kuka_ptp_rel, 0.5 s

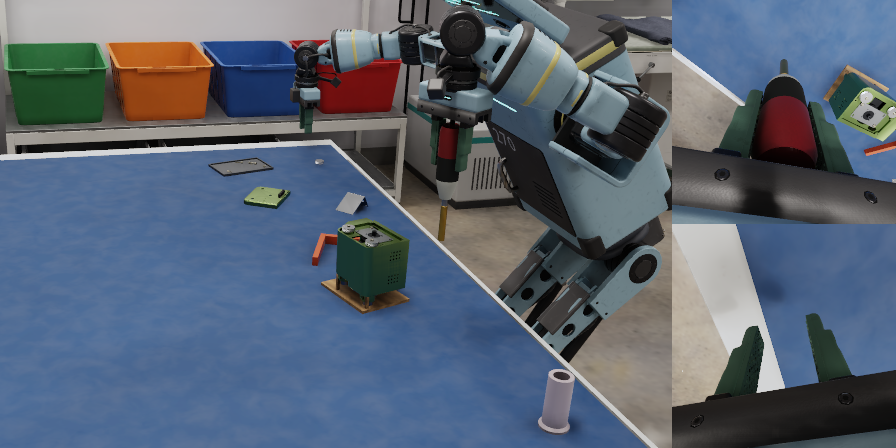R joints 110 88 -92 65 -85 80 -24, 370 -737 65, -2 -1 -100, -1 100 -1, 38. L joints 150 62 -92 83 -78 115 -126, 497 447 354, 0 0 -100, 50 -87 0, 37. Torso joints 365. Base. Camera 1145 1740 807, -31 -87 -37, -95 32 5

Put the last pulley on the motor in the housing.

L: GRIP(0.0)
SET_base({forward 0.0, left 75.3, turn_left 0.00})
